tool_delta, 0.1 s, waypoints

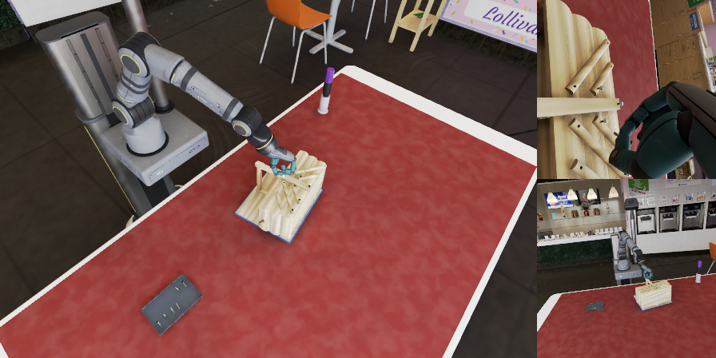R 56 742 589, 0 95 -31, 100 2 8, 0, tips 15 34 90, 16 44 91, 5 36 58. Base. Camera 946, 1 79 61, 100 -1 0

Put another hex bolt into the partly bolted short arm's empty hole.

R504519497501497503500t501502499i500499499m500500500 B500500500
